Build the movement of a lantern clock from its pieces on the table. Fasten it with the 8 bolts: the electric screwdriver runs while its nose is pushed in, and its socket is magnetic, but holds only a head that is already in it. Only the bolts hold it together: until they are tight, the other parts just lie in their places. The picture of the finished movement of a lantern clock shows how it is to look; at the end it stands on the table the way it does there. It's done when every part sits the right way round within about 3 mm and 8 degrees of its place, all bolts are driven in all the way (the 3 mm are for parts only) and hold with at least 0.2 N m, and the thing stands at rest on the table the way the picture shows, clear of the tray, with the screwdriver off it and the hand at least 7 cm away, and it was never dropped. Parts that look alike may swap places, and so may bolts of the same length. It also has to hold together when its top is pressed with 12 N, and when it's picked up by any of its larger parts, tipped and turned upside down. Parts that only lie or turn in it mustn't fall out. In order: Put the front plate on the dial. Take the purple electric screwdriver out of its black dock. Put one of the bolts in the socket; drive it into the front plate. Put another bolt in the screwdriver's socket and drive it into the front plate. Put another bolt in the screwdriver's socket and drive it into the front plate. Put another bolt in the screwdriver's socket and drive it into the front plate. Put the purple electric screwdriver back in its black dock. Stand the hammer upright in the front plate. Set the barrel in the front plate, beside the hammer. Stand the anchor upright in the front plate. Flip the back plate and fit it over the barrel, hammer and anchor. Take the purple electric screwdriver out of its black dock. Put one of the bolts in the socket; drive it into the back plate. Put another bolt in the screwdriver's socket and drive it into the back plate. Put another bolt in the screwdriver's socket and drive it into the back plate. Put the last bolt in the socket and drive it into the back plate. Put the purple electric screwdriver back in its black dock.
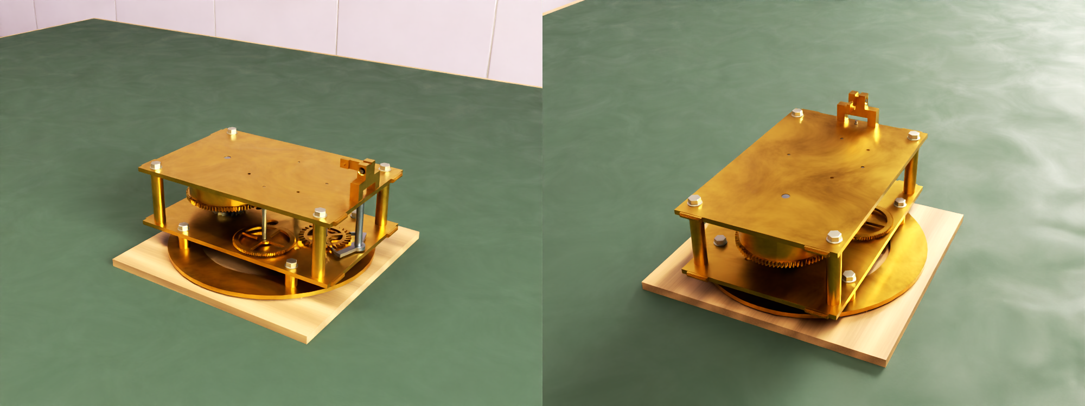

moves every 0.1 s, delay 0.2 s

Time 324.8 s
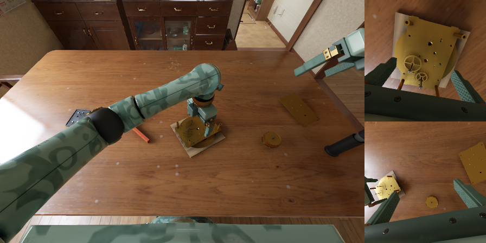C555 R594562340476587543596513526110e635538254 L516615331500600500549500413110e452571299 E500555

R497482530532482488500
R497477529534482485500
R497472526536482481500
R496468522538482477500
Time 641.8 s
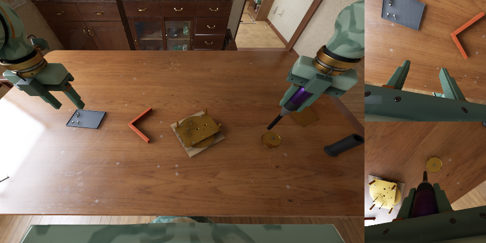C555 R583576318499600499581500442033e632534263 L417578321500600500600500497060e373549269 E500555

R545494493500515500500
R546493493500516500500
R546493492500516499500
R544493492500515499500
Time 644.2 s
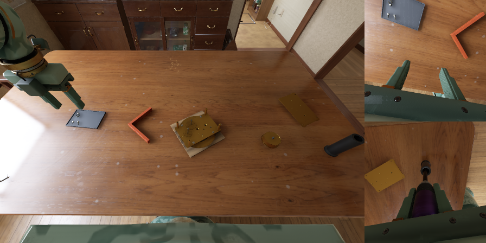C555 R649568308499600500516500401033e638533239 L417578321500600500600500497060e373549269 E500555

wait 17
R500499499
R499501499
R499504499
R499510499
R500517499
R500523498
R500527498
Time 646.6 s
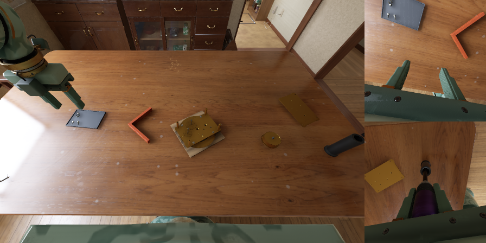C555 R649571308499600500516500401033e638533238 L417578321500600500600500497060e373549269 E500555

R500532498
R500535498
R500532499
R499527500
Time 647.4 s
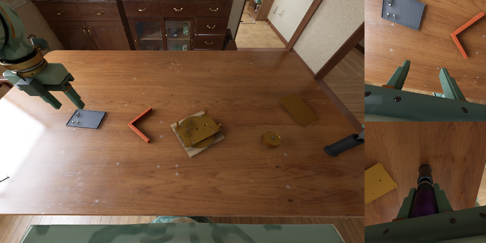C555 R649596308499600500516500401033e638535236 L417578321500600500600500497060e373549269 E500555

R501506500
R500503500
hold
hold
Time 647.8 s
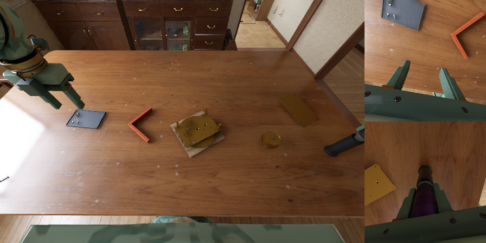C555 R649600308499600500516500401033e639535237 L417578321500600500600500497060e373549269 E500555

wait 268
R501500500500500500523 L500500500500500500476
L496502497500501500500
L492504494501503500500e493499488
R500496499 L484508490501505499500
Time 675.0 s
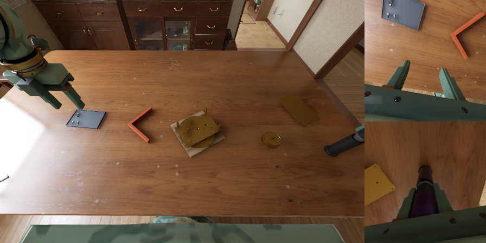C555 R649600308498600500516500401051e639535237 L417579321500600500600500497037e372549269 E500555

R500491499 L476512487502507498500e485498469
R500483499 L469517483502510497500
R500474500 L464519480503512497500
R500467499 L462518479503512497500
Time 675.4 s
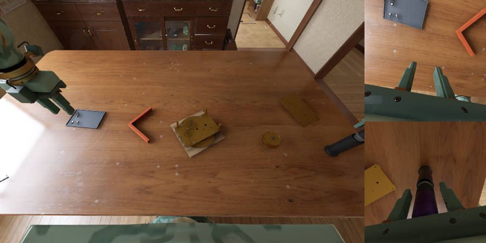C555 R649597308499600500516500401056e639535236 L409582317502600502599498489036e366547256 E500555

R499464498 L463516480503512497500
R499465498 L463515480503512498500
R500469499 L462515479504513498500
R501476500 L461516479505513498500
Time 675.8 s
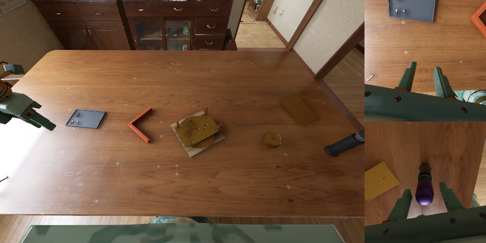C555 R649585307499600500516501401056e639534235 L395590309507600505596494474036e362538241 E500555

R500484501 L461517479505512497500
R500492501 L462518480504512498500
R500497500 L463518480504512498500e502494484
L463519479504512498500
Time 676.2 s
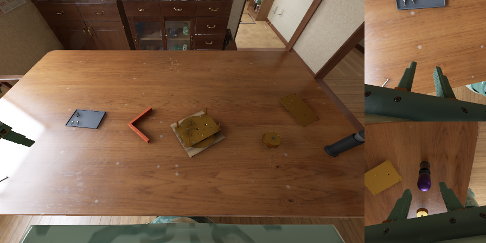C555 R649575307499600500516501401056e639533237 L379597301511599509590494456036e363519228 E500555

L461518477505512498500
L461518477505512499500
L463516479504512499500
L463518480504512499500
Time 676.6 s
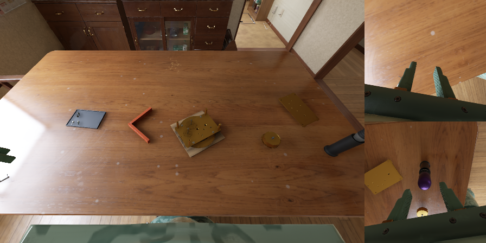C555 R649575308499600500516500401056e639533237 L363606292517598512581494441036e364518222 E500555

L463519480505512499500
L465517482505511500500
L471514485504509500500
L479510489503507500500
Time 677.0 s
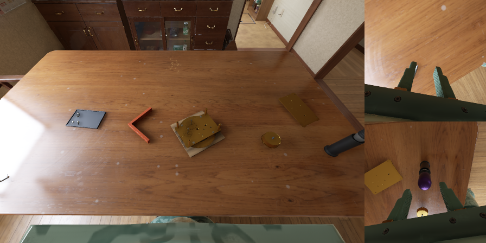C555 R649575308499600500516500401056e639533237 L345614282522596516568497426036e363522221 E500555

L487507493502504500500
L493503496501502501500
hold
hold
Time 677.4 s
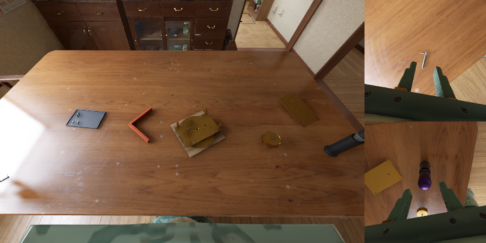C555 R649575308499600500516500401056e639533237 L337618279524595518561500421036e362525222 E500555

L500500500
hold
hold
hold
hold
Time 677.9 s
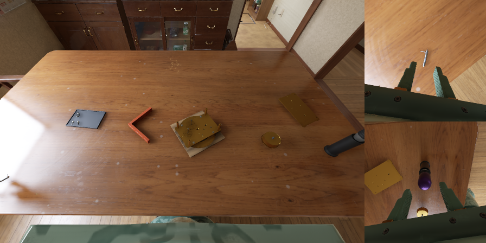C555 R649575308499600500516500401056e639533237 L336618278523596518561500421036e362525222 E500555

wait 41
Le500507496
Le500511492
Le500512492
Le500510493
Le500512493
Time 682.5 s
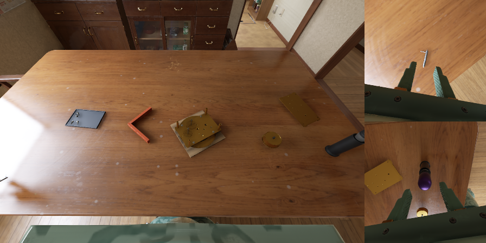C555 R649574307499600500516500401056e639533237 L336617278523596518561500421036e362527220 E500555

Le500512493
Le501513494
Re500498500 Le501513494
Le501515493
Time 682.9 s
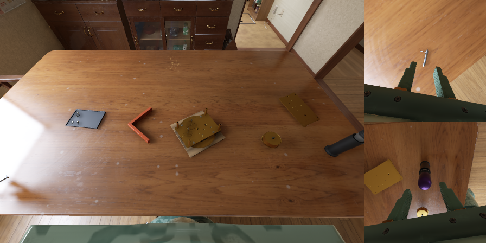C555 R649573307499600500516500401056e639533237 L336617278523596518561500421036e363532216 E500555

Le501514495
Re500500500 Le502517495
L500499501e502517494
Re500496499 L500499500500500500500e503517496
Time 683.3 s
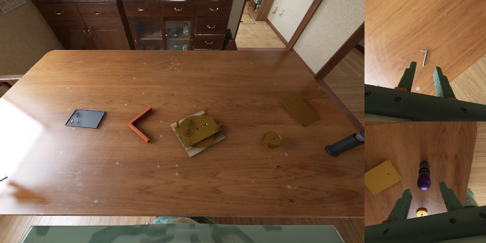C555 R649573307499600500516500401056e639533237 L336617278523596518561500421036e363536214 E500555

L500501498500500499497e503518496
L500501501502500498496
L500505500503500495500
L501507501506500491497
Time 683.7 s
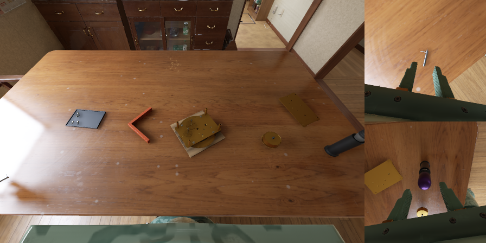C555 R649574307499600500516500401056e639533237 L336618278524595518561500421032e364544212 E500555

L501510500509500489500e501512506
L500512500511500487497e502519508
L499511500512499486500e504527511
L498510499511499487497e509539513
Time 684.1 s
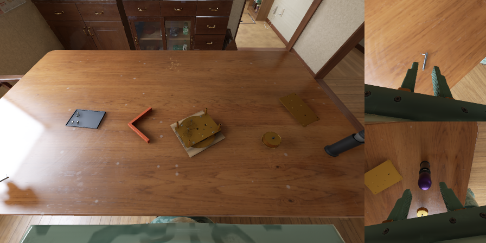C555 R649575308499600500516500401056e639534237 L336622279536589528561500420026e365549214 E500555

L500509500510500488500e512543519
L502510500508500490497e510534522
L503508502506500493500
L503505502503500496497
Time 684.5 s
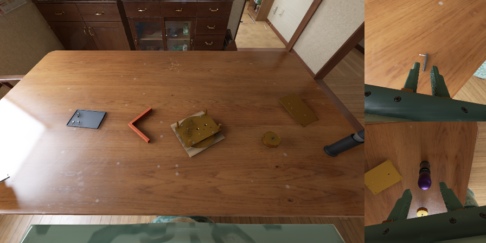C555 R649575308499600500516500401056e639533237 L336627278553574541561500421020e369567223 E500555

L502504501
L501502500500500500497
hold
hold
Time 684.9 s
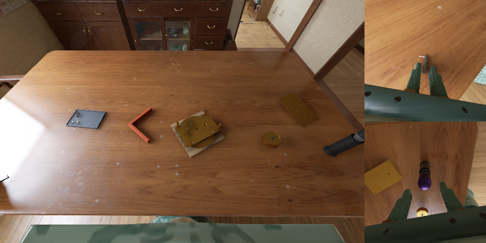C555 R649575308499600500516500401056e639533237 L337629279556571543561500421014e370569226 E500555

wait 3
L500499500500500500504
hold
L500500500500500500497
hold
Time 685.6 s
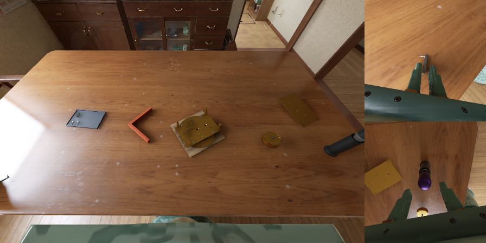C555 R649575308499600500516500401056e639533237 L337629279556571543561500421018e370569225 E500555

hold
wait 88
L500499500500500500505
L500498499
L499497499
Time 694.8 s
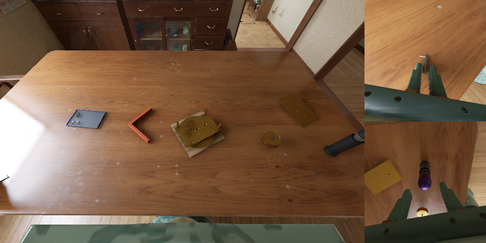C555 R649575308499600500516500401056e639533237 L337629279556571543561500421015e370569225 E500555

L499494498500500501500e501502494
L499491498499500502516
L499487498496500505500
L499483498494500507500
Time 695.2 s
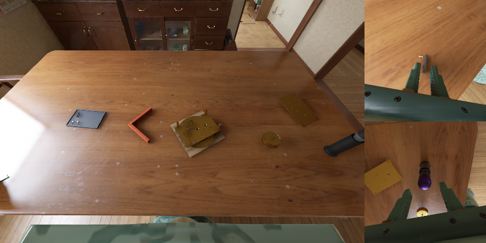C555 R649575308499600500516500401056e639533237 L337628278555571543561501421020e370569224 E500555

L500482499492500509500
L501481500491500511500e500491481
L501480500491500513500
L501479500490500513500
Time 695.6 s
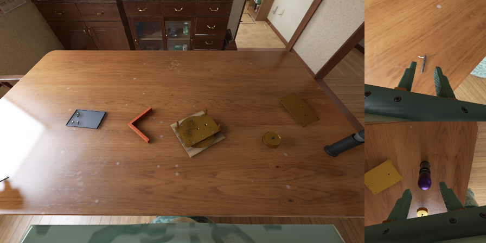C555 R649574308499600500516500401056e639533237 L336621278548580537561500421036e369565216 E500555

L500479501490500512500
L499482501491500511500
L499486500493500508500
L500491500496500505500
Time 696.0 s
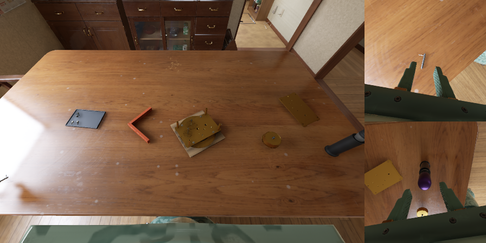C555 R649574307499600500516500401056e639533237 L337612278531592525561501421036e368560210 E500555

L500495500498500502500
L500498499499501501500
hold
L500500500500500500500
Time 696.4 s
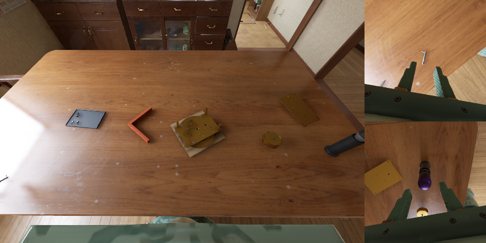C555 R649574307499600500516500401056e639533237 L337608278523596518561500421036e367556210 E500555

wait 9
L499499499
L497497499500500501500
L495494498499501502500
L493490497498502504500
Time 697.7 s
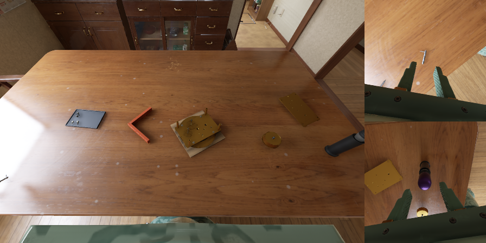C555 R649574307499600500516500401056e639533237 L336608278523596518561500421036e367556210 E500555

L490486497498503506500
L487482497498503507500e496486502
L486479498497504508500
L485477499496505509500e494480505
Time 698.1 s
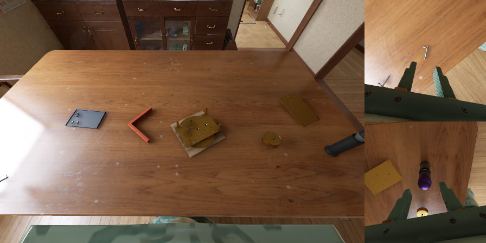C555 R649574307499600500516500401056e639533237 L333604277518597515559502419036e367554210 E500555

L485474502495506510500
L486471506495507511500e494478509
L487468509495508511500
L489468511495510511500e495477514
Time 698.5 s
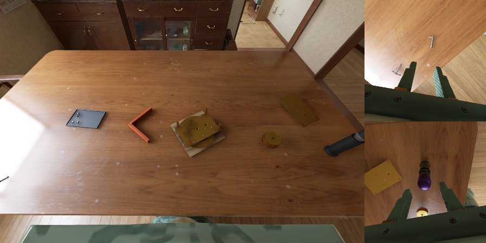C555 R649574307499600500516500401056e639533237 L326592277504600509552505415036e364544213 E500555

Re500501500 L492469517495511512500
L497471522494512512500e496479520
Re500505501 L501475526493513511500
L505477530494514510500e497480525
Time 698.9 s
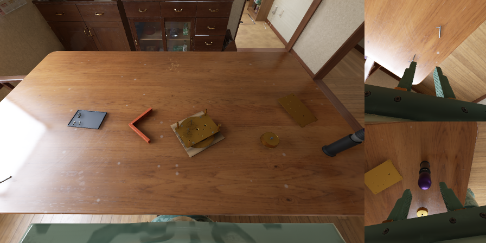C554 R649576308499600500516500401056e639533238 L323582283490599503539507408036e363540219 E500555

Re500506501 L508485531494515509500
L514489534494516507500e499489528
Re500506501 L517497534494516506500
L520501535495515504500
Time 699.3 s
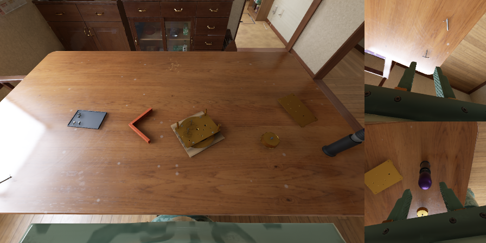C554 R649576308499600500516500401056e639533238 L325572297475597497516501401036e361534233 E500555

L522510531495514502500e502511527
Re500499500 L524513529497512500500e503514524
L525520524499509497500e504522520
L529531523500507493500e505532520
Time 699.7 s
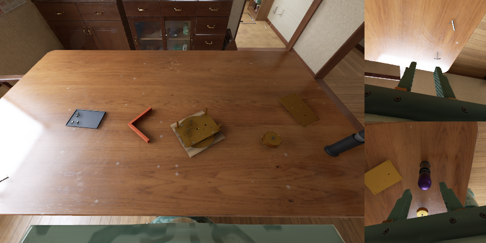C555 R649574307499600500516500401056e639533237 L333571309469595496497495400036e362533240 E500555

L533545522502504488500e507545519
L530544517504499485500e507546511
L523539505505494483500e507543502
L514532496505491485500e506536496
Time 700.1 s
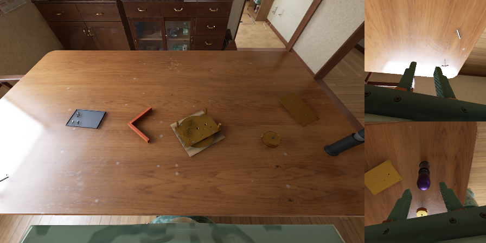C555 R649574307499600500516500401056e639533237 L342578318473596498488495401036e363541248 E500555

L508522493505489487500e506527492
L505524488504488487500e506527489
L501523482503487487500e506526486
L497522478502486488500
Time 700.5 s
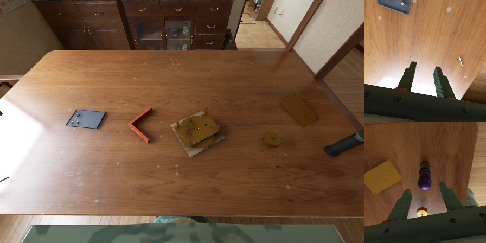C555 R649575308499600500516500401056e639533237 L349594317498600505502505400036e367560246 E500555

L493520475502486489500e506520481
L491518472501485491500
L490517469500485492500
L488514468500486493500e506514478
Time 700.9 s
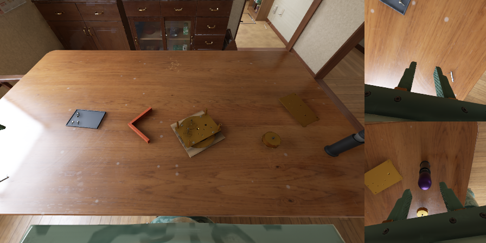C555 R649575308499600500516500401056e639533237 L347603308514599510523506403036e369569237 E500555

L488513468500487494500
L488511469500487495500
L488508470500488496500
L489506472499489497500
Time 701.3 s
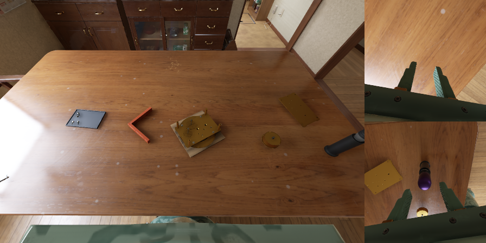C555 R649574307499600500516500401056e639533237 L343608296520597513541504409036e371573230 E500555

L491505475499491498500
L492503479499493498500
L494502483499494498500
L496501487499495499500
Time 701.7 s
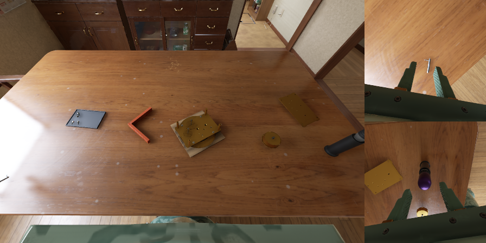C555 R649574307499600500516500401056e639533237 L338611283523596517556501417036e373575221 E500555

L498501493
L499500497
hold
hold
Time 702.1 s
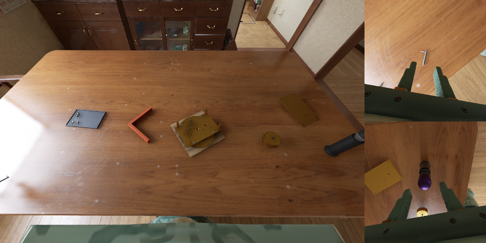C555 R649574308499600500516500401056e639533237 L336612278523596518561500421036e374575219 E500555

hold
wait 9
L500502500
L500505499
L500509499
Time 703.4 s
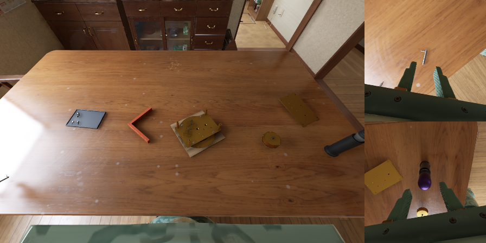C555 R649574307499600500516500401056e639533237 L336612278523596518561500421036e374575219 E500555

L499512500
L499512500
L500509500
L500506499
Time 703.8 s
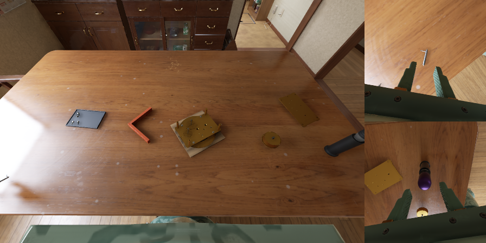C555 R649574307499600500516500401056e639533237 L336616278523596518561500421036e375577219 E500555

hold
L500500500
hold
hold
